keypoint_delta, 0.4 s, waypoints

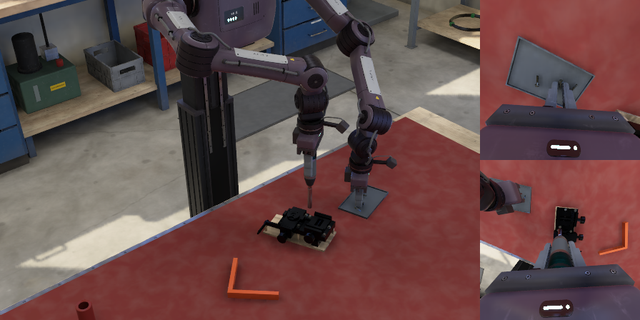R 137 1039 1495, 1 100 0, -32 0 -95, 34. L 294 1248 1607, 0 100 0, -23 0 -97, 9. Base. Camera 1263, -3 56 83, 100 5 0

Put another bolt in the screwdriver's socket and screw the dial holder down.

R500500500490499468511499532 L500500500502501509498501492 B500500500
